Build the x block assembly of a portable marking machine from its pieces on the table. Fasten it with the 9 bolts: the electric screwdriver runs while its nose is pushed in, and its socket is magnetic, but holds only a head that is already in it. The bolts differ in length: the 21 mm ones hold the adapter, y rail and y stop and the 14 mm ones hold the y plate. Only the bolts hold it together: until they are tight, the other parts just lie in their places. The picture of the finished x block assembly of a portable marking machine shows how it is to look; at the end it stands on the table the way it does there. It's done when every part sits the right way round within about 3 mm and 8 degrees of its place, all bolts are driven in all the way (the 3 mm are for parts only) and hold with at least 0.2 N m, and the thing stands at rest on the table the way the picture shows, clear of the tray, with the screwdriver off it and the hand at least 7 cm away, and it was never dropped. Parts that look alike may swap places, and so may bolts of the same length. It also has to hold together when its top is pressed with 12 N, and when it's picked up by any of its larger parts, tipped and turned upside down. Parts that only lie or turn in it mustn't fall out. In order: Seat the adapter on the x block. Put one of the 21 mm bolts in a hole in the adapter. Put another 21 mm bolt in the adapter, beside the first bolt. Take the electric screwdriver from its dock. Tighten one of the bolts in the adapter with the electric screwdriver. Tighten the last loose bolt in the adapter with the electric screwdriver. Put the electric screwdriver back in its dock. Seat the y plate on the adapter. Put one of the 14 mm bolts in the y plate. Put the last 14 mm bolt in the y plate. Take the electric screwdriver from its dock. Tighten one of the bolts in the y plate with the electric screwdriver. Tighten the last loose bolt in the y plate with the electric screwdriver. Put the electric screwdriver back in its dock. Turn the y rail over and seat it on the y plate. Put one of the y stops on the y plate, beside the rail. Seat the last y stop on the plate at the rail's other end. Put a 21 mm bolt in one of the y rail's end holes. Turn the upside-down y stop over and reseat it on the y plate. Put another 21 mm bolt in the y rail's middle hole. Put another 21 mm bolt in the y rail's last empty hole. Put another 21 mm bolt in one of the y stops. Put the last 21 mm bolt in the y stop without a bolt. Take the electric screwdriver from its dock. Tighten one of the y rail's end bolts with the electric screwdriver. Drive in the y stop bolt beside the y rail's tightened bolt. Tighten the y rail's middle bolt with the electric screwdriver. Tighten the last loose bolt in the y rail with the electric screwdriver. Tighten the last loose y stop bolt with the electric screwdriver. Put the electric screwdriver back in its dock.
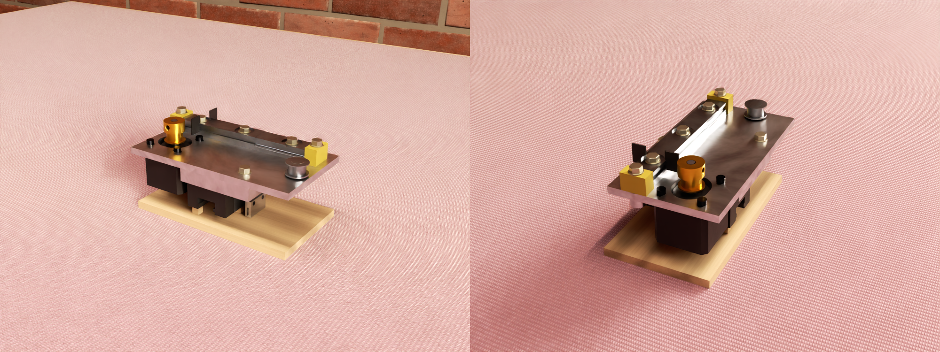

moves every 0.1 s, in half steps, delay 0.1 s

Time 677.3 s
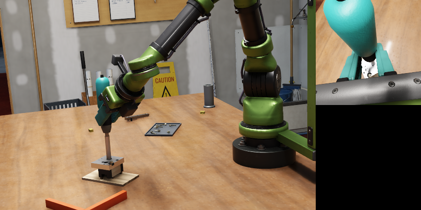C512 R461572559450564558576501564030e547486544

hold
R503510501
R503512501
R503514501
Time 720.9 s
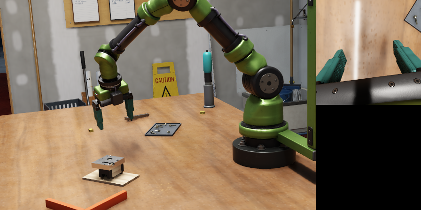C512 R461590621500594534588484545094e517495568

R484500395495474493500
R489502398497474492500
R493500398495474493500
R496498400495472493500e516496469
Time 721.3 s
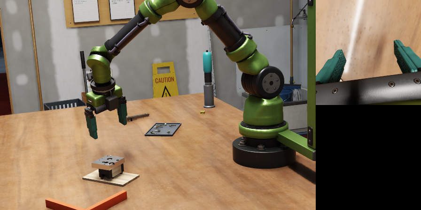C512 R458590598499595531576481561094e521494562

R500498398497472492500
R504500399497472492500
R507500402498470494500
R510500403498470494500
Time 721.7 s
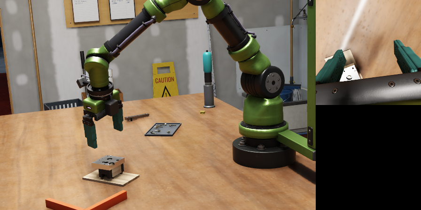C512 R458589577498596529561479576094e525493555

R515496399500470494500
R519494400500470494500
R524498400499470496500
R528500401499468496500e524498472
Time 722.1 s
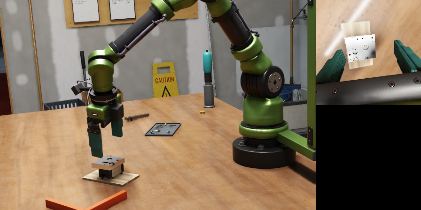C512 R462589556496596528541477588094e529492550

R534502401501468496500
R537502402501468496500
R539500403499468496500
R540498405499468498500
